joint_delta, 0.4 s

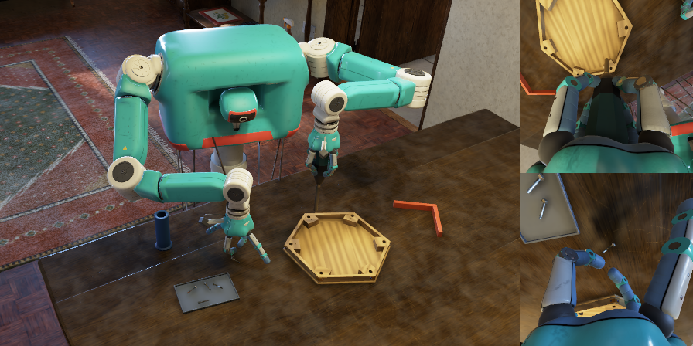R joints 56 24 -54 91 -122 100 117, 447 -87 47, 0 0 -100, -63 78 1, 12, tips 0 -12 111, 96 0 108, 0 12 111, -96 0 108. L joints 83 51 -61 113 -84 98 11, 401 152 241, 0 0 -100, 36 -93 0, 26, tips 0 20 122, 20 0 122, 0 -20 122, -20 0 122. Torso joints 420. Base. Camera 1527 -386 1104, -77 25 -58, 28 96 4

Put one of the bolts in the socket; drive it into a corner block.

R474484478462464460518501t500500500i499500500m500500500r500500500 L501500501500501501500485t500474483i460494466m498542465r542494462 B500500500
